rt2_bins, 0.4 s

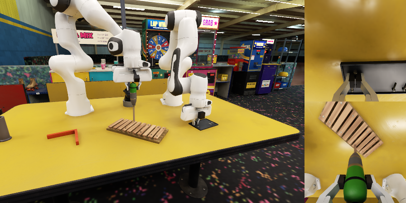R 372 -33 226, -2 0 -100, 1 -100 0, 36. L 463 313 16, 0 0 -100, -17 99 0, 2. Camera 1155 -174 401, -91 29 -30, 30 95 1

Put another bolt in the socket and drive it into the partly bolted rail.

0 128 128 128 128 128 128 255 128 127 152 128 130 129 255
